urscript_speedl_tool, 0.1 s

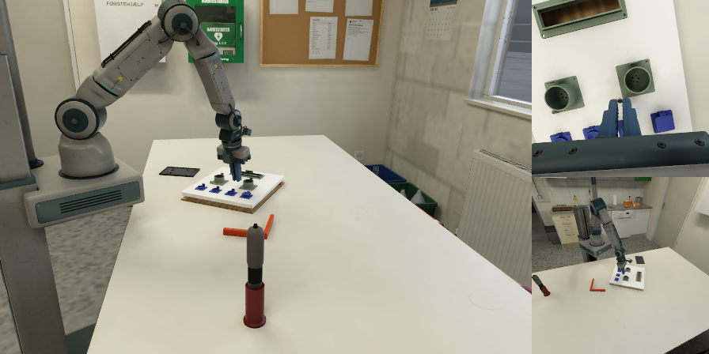R -96 493 1340, 10 98 17, 86 0 -51, 6. Base. Camera 569, 1 34 94, 100 -2 0

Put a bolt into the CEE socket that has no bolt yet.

speedl(in_tool([-0.015, 0.005, 0.040, 0.00, 0.00, 0.00]), a=5)
rq_move(255)
set_base([0.000, 0.000, 0.00])
